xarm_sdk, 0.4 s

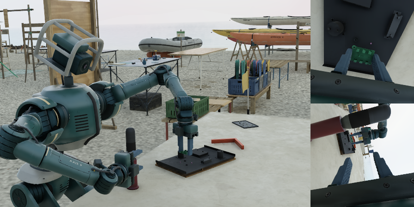R 419 -131 909, 0 100 0, 0 0 100, 48. L 447 232 832, 0 -1 -100, 92 -40 0, 45. Base. Camera 1066 -1271 1379, -44 87 -20, 90 45 -3
right.set_servo_cartesian([419.2, -130.5, 909.5, 90.2, -0.1, 179.8])
right.set_gripper_position(373)
left.set_servo_cartesian([446.6, 232.1, 831.9, 179.8, 0.4, 66.7])
left.set_gripper_position(346)
base.move(0.0, 0.0, 0.0)

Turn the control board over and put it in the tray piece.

right.set_servo_cartesian([419.1, -130.5, 909.7, 90.3, 0.0, 179.8])
left.set_servo_cartesian([446.3, 234.7, 812.5, 180.0, -0.3, 66.5])
left.set_gripper_position(318)
base.move(0.0, 0.1, 0.0)
